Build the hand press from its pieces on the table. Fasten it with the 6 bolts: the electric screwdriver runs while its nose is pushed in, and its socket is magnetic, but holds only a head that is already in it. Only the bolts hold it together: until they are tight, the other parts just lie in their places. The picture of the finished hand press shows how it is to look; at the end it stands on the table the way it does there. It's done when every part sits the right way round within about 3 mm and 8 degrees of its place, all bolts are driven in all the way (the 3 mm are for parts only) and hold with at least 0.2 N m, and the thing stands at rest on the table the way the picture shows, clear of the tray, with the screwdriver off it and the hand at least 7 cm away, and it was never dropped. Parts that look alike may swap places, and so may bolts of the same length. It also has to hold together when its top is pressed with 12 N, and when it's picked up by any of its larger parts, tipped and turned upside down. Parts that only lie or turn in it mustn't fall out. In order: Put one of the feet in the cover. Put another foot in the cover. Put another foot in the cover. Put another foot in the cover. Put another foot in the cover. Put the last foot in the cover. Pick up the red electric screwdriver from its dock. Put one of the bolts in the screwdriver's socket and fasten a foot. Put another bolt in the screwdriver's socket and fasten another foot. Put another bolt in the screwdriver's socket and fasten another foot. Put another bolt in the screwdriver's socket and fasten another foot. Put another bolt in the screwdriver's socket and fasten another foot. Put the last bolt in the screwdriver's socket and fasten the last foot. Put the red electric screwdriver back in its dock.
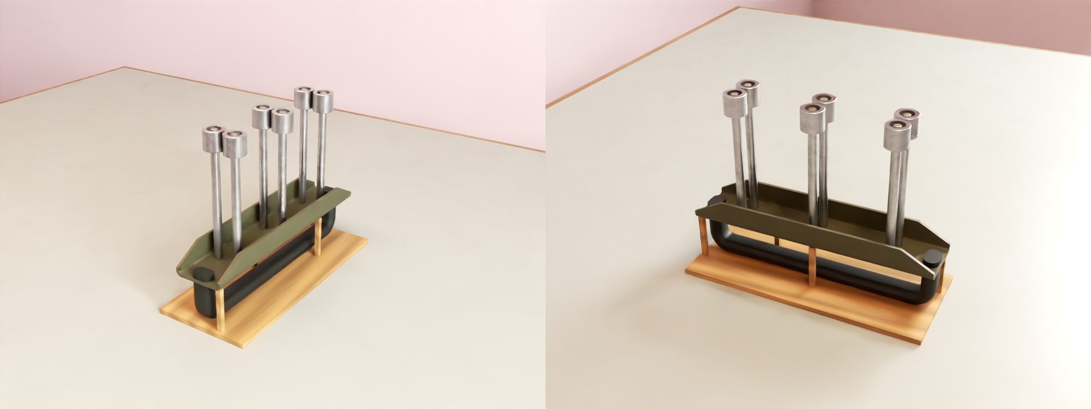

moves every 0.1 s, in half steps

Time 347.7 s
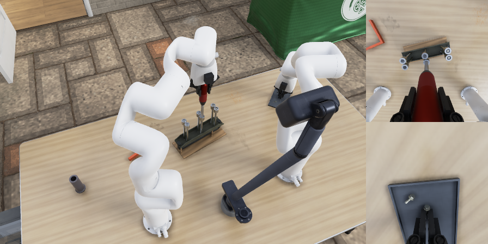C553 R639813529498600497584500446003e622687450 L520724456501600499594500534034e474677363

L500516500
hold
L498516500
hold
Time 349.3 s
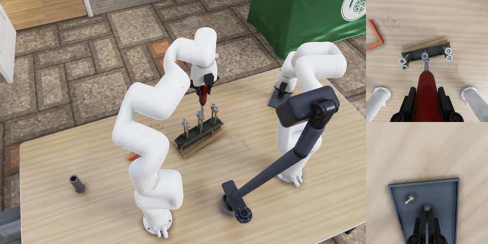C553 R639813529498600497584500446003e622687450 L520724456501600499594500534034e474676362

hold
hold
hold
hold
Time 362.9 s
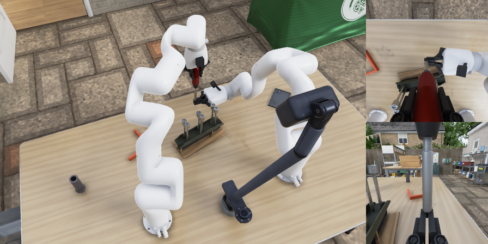C553 R515785496406500466466501594004e608700463 L514737496501600500594499534034e476691398

L500494500
L500490498
L498486494
L498484492
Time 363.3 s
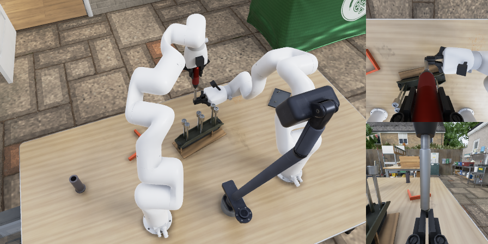C553 R515784496406499466466500594004e608700463 L514735495501600499594499534034e476691398

L498488490
L498494490
hold
hold
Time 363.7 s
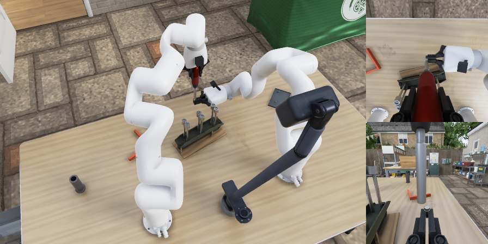C553 R515784496406499466466500594004e608700463 L513734493501600499594499534034e476690396

hold
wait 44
R500500500500500500506 L500498502
L498500506
L498504508
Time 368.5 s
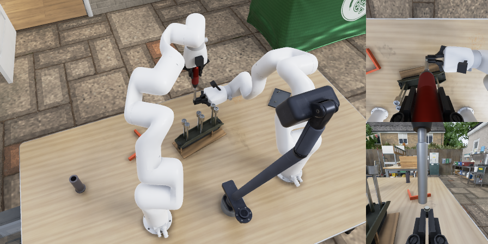C553 R515784496406499466466500594004e608700463 L513734494501600499594499534034e476690397

L498506508
R500500500500500500490 L500506504
L500508502
L500508502
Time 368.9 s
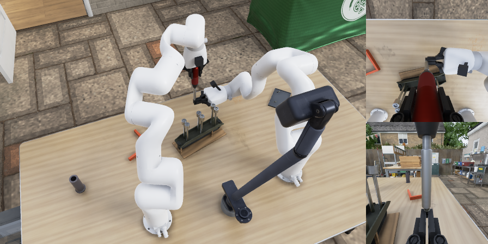C553 R515784496406499466466500594003e608700463 L513736495501600499594499534034e476691398

hold
hold
L500500502
hold
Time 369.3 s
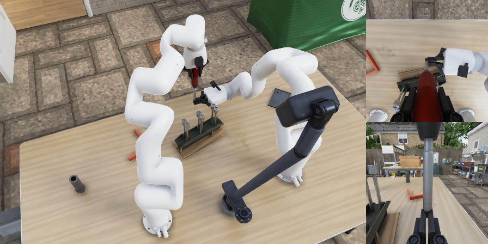C553 R515784496406500466466500594003e608700463 L513737496501600499594499534034e476691398

L498500498
L496500496
L498500496
L500500496
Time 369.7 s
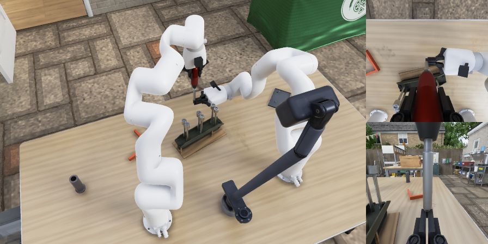C553 R515784496406500466466500594003e608700463 L513737495501600499594499534034e476690397

L504500498
hold
hold
L500500502
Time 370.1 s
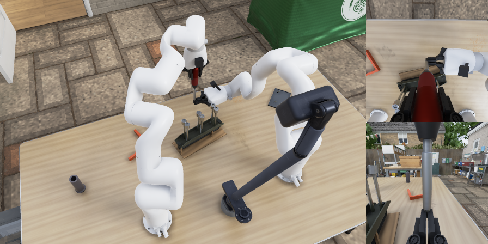C553 R515784496406500466466500594003e608700463 L513737495500600500594500534034e476690397

L500506502
L500510500
L500514498
L500514500
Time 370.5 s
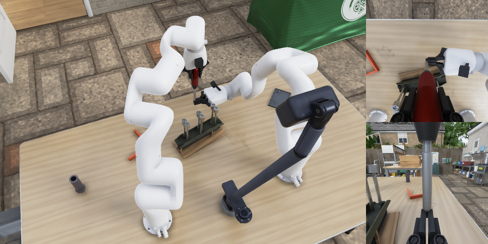C553 R515785496406500466466501594003e608700463 L513738495501600500594499534034e476690397

hold
L500506500
L500494500
L500494500
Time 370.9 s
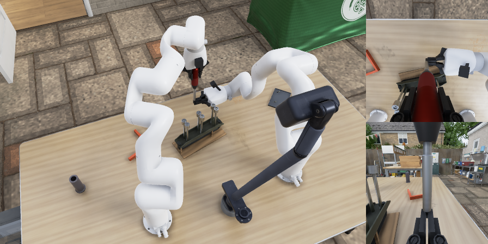C553 R515784496406500466466500594003e608700463 L513737495500600499594500534034e476690397

hold
hold
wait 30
R500500500500500500514
R500500500500500500510
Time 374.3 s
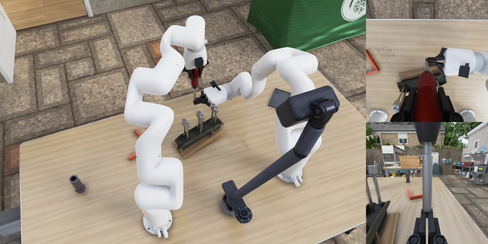C553 R515784496406500466466500594003e608700463 L513737495501600500594500534034e476690397

hold
hold
hold
hold
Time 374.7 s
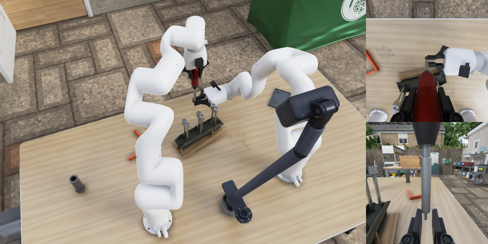C553 R515784496406500466466500594016e608700463 L513738495501600499594500534034e476691397

R502500500
R512504503
R524506509 L500494498
R535506512 L500486494
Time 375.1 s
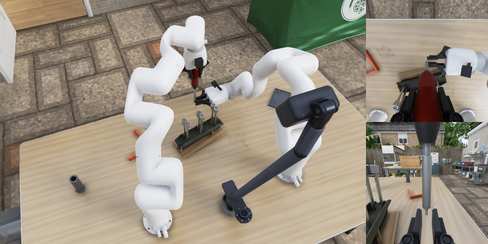C553 R517785497406500467467500594016e609700463 L513737495501600499594499534034e476690397

R535500510 L501476486
R537494510502498496500 L504458468
R543488512504500490500 L508446450
R555486513509500478500 L509434435
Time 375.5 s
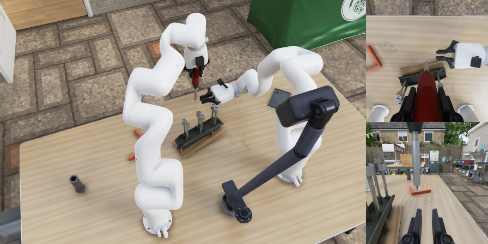C553 R524784499406502466466500594016e612697461 L514731490501600499594499534034e476687392

R571494513514498461500 L508434426
R589498518519500445500 L508438420
R597502517523500435495 L508444420
R591502518523500435500 L508462422
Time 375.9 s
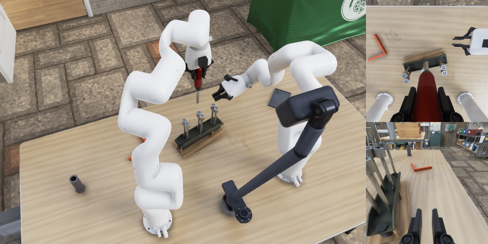C553 R543783503414541470467500594016e615685446 L516717472501600500594499534034e475680378

R577506514519502441500 L507484436
R565506513515520445500 L504506458
R561506517512540449500 L501516480
R559510513506556448500 L500514494
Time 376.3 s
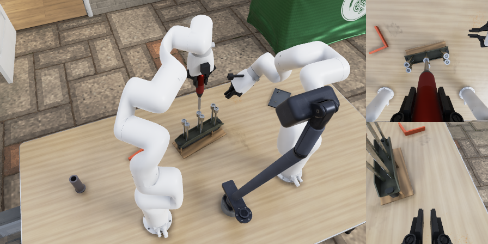C553 R559784506434574487481501598011e617678429 L517717462501600499594499534034e474677369

R563508513503566446500
R557504513500566450500
R551506512494564456500
R549508510488564461500
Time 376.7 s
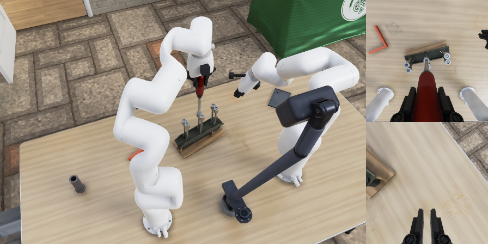C553 R570786509461592508524502597011e620676418 L517717462501600499594499534034e474677368

R548508508484566465500
R550508508480570467500
R552508507474574469500
R555508509471578473500
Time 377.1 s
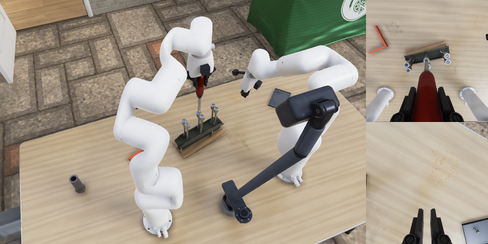C553 R581788511490599508569501573011e619677421 L517717462501600499594499534034e474677368

R554508507469580479500
R552508506469582485500
R552508507470582491500
R548510508472582497500
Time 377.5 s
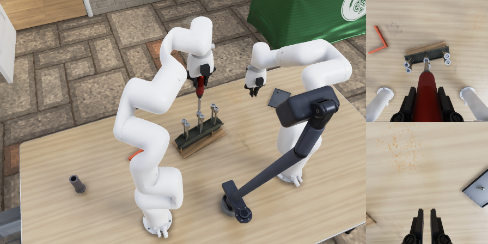C553 R593789512502599487598500520011e618679431 L517717462501600499594499534034e474677368

R553512509480588501500
R553516509488588503500
R555516511496588502500
R557518509498588502500
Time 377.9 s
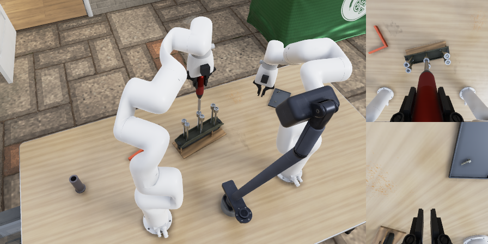C553 R605792515487597477586500450011e620680436 L517717462501600499594499534034e474677368

R561518511500590500500
R561522513502586500500
R561528513502580500500
R555530511500568500500
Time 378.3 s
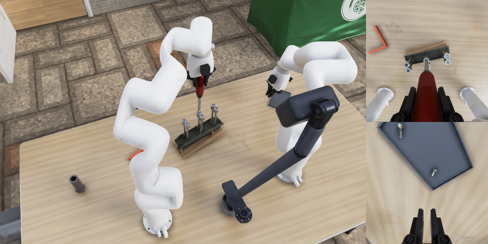C553 R619797518476597490538500407011e623680435 L517717462501600499594499534034e474677368

R542530508500550500500
R528530505502532500500
R516526503502514500500
R508522502
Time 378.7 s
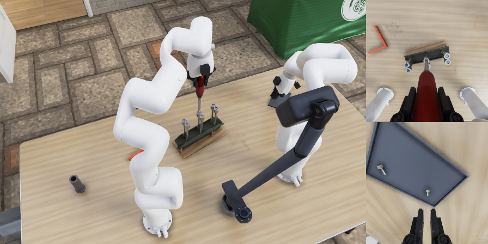C553 R625803519474596497512500401011e624681438 L517717462501600499594499534034e474677368

R504514500
hold
hold
hold
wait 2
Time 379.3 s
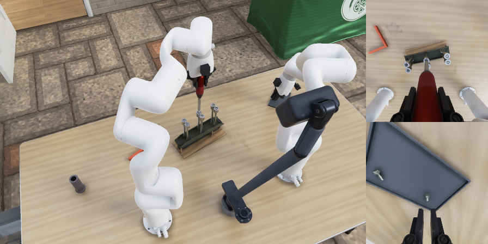C553 R626805519474596497512500401011e624682439 L517717462501600499594499534034e474677368

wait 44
R500502500 L500500500
R498514498500498500500 L500506500
R498524498 L498512500
R500526498 L498512500
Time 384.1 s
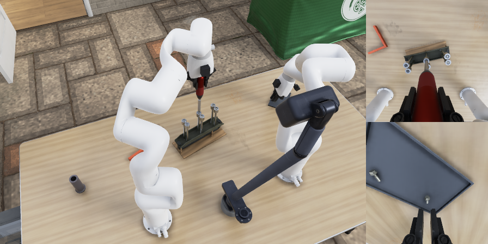C553 R626807519474596497513500401011e624683441 L517719462501600499594499534034e474677368

R502520500 L498508500
R500516500 L500504500
R498512498 L500504500
R500506500
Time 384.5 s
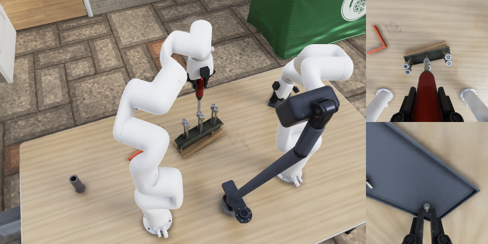C553 R626812519474596497513500401011e624684444 L517721462501600499594499534034e474677367

hold
R502502500
hold
hold
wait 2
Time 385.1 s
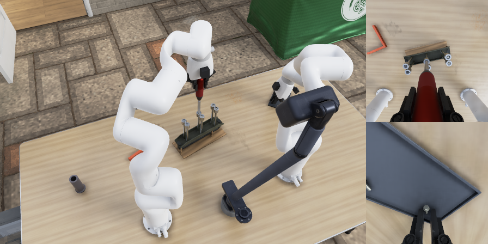C553 R626812519474596497513500401011e624684444 L517721462501600499594499534034e474677367

R500500500500498500500
hold
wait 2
R500500500500500500489
hold
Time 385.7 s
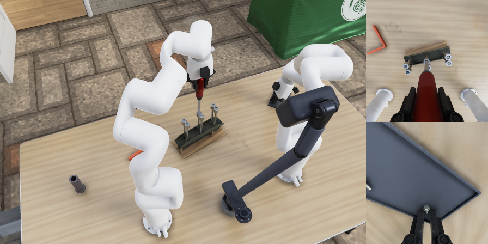C553 R626812519474596496514500401011e624684444 L517721462501600499594499534034e474677367

hold
hold
hold
hold
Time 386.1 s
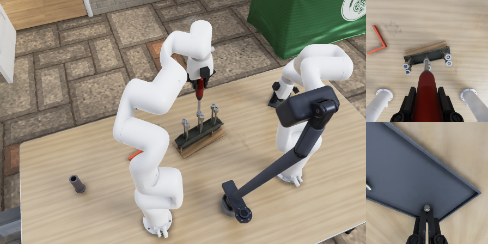C553 R626812519474596496514500401003e624684444 L517721462501600499594499534034e474677367

hold
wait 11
L500500500
L500506500
L500512500
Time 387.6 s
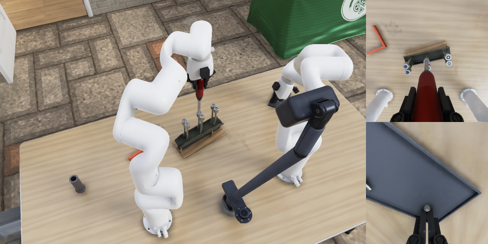C553 R626812519474596496514500401003e624684444 L517722462501600499594499534034e474677367

L500512500
L500512500
L500514500
L500514500
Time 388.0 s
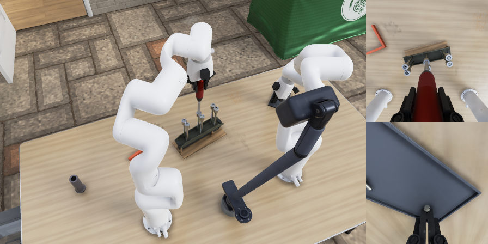C553 R626812519474596496514500401003e624684444 L517723462501600499594500534034e474677367

L500514500
hold
L500514500
hold
